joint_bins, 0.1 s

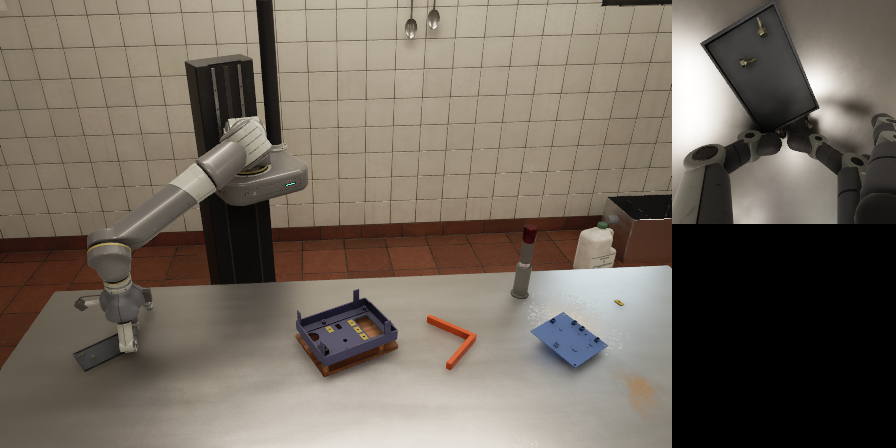R joints 18 71 -60 82 37 79 92, 423 -500 8, -10 3 -100, -93 35 10, 7, tips 0 -16 155, 30 115 164, 0 14 161, -30 115 164. Torso joints 705. Base. Camera 1587 -640 883, -75 47 -47, 54 84 -2

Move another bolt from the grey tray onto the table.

128 127 128 129 127 128 128 19 128 128 128 128 128 128 128 128 128 128 128 128 128 128 128 128
